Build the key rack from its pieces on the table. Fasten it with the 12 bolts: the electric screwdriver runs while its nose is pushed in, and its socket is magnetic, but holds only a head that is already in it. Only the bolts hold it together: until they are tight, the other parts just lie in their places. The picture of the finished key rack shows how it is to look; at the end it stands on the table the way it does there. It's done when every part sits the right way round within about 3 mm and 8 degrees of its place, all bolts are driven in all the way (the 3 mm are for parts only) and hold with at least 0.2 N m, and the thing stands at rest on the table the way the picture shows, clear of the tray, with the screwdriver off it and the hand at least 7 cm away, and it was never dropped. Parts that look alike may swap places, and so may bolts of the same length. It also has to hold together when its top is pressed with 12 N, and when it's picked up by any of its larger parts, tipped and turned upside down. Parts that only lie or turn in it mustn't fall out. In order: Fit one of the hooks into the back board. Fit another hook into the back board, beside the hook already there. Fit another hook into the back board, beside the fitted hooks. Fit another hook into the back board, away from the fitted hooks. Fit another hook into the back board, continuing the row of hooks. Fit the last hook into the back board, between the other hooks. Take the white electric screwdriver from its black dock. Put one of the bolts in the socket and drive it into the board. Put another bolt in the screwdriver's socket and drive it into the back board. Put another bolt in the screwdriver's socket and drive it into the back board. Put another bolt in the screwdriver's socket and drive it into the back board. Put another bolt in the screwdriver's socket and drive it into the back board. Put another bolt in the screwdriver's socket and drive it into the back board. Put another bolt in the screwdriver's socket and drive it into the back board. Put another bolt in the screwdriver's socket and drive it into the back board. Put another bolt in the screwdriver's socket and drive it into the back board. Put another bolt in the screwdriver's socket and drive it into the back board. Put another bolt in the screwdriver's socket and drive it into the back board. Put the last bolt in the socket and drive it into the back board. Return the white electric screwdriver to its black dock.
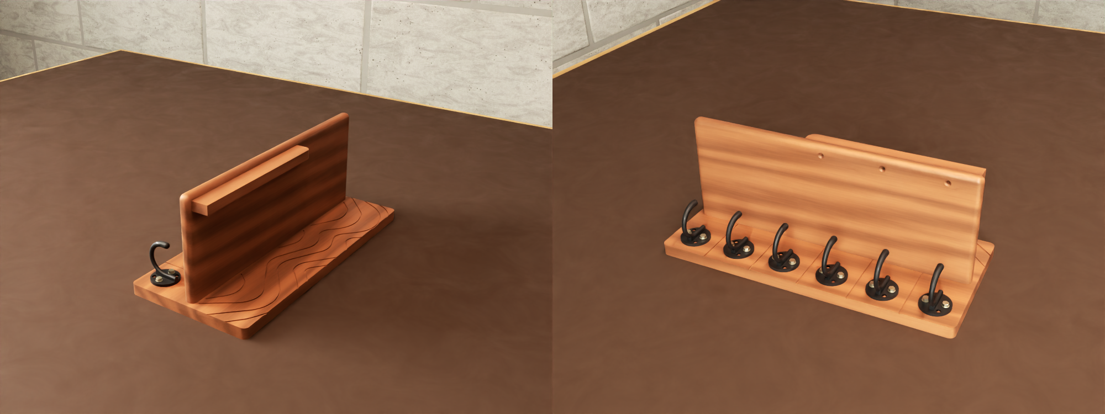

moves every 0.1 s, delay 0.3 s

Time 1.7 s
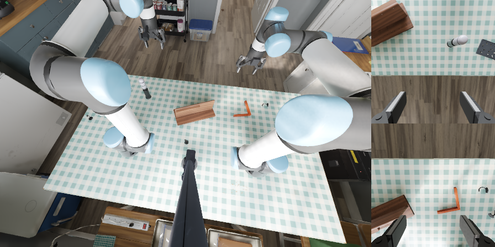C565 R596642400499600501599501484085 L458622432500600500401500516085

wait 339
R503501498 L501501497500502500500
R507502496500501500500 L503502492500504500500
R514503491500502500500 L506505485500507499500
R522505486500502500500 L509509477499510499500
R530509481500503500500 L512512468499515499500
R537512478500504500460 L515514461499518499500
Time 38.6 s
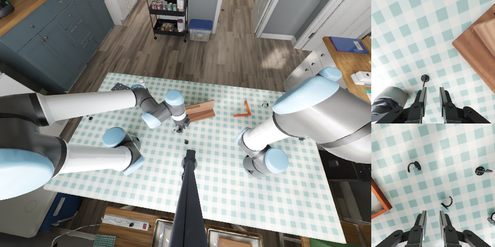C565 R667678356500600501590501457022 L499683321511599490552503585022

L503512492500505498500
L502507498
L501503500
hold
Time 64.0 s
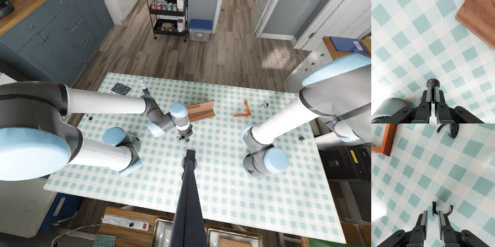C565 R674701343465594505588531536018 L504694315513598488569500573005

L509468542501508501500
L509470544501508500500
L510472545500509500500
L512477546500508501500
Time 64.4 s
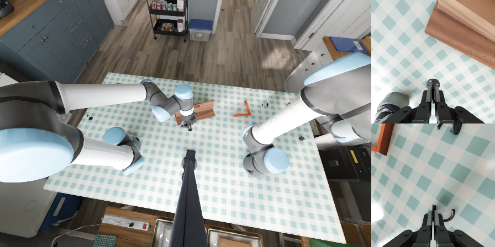C565 R673704343465594505588531536002 L509679330511598486577500564005

L514482547500508501500
L515487549500508500500
L516493550500508500500
L517503548500509500500
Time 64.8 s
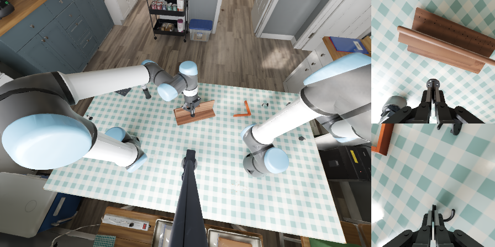C565 R673704343465594505588531536002 L514667349509599486584500554005

L518513543501508499500
L520524538501508499500
L520533532501508500500
L519541524500508500500
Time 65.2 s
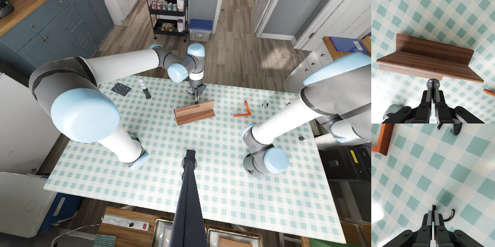C565 R673704343465594505588531536002 L521664371507598484590501543005

L517544516500507499500
L514542508501505499500
L510536503501504499500
L506528499
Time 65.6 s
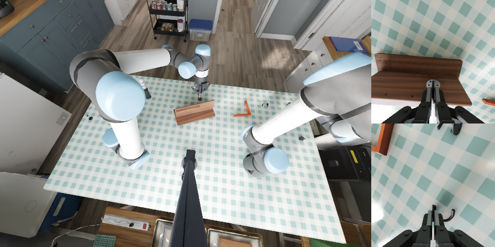C565 R673704343465594505588531536002 L530677385504598483595501531005

L504521497501501499500
L502512497
L500507497
hold
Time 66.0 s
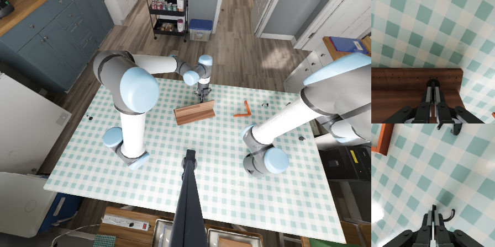C565 R673704343465594505588531536002 L534693387504598482597501525005

hold
L500500500
hold
hold
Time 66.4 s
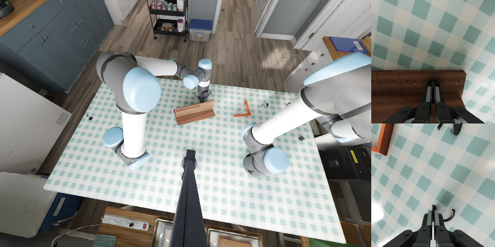C565 R673704343465594505588531536002 L535697386504599483597500525005

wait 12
L500501500
L500502500
L500503500
L500504500
L499505500
L499505500
L500504500
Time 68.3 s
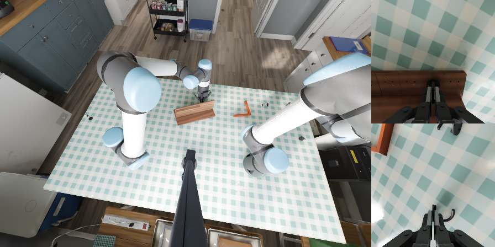C565 R673704343465594505588531536002 L535697386504599483597500525005

L500503499
hold
hold
hold
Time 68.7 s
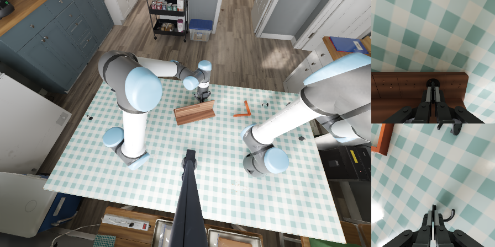C565 R673704343465594505588531536002 L535699386504599483597500525005

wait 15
R500500500 L500503499499500500514
R500497500
R499494501 L500502499500500500500
R496488502498503500500 L500497500
R491484504496508500500 L500493501
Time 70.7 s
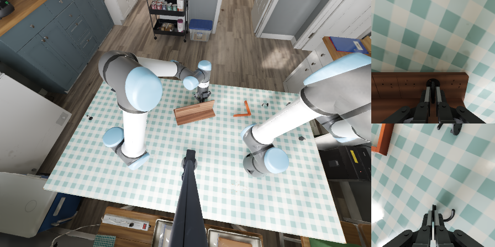C565 R673704343465594505588531536002 L535700386505598483597500525020

R484479507493514499500 L500488500
R476475509490519500500 L501483499501499499500
R468473512487525500500 L503474498504497496500
R462474514484529499500 L505467497507495493500
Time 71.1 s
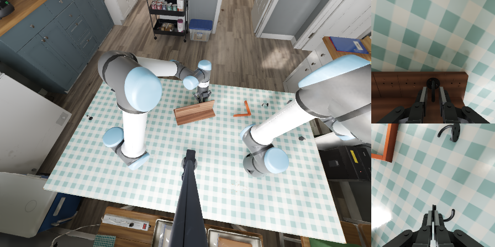C565 R670699345466594504591532527002 L535698386505598483597500525020

R460475515483531498500 L509462493511492488500
R459475516483533498500 L514460490514489484505
R457477516484533498500 L518458487517486480500
R455477516484533497500 L522457484519485476496
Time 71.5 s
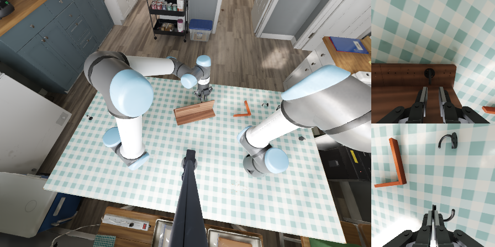C565 R655687350468595497594531484002 L536686385513599491595490530020

R454477517484534496500 L524457480519485473500
R454477517484534495500 L525460478518485472500
R454479517484533495500 L527464477518486472500
R454480518485533494500 L527470477516488473500
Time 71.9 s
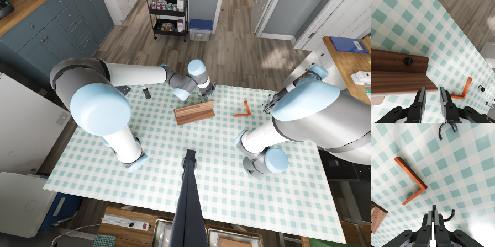C565 R637677358469595490574517435002 L545667379542588521578453541021

R454481517485533494500 L526479483513490476500
R454481516485533493500 L525487490510493481500
R453481515485533492500 L521495496507496487500
R452482516485533491500 L516501500504497492500
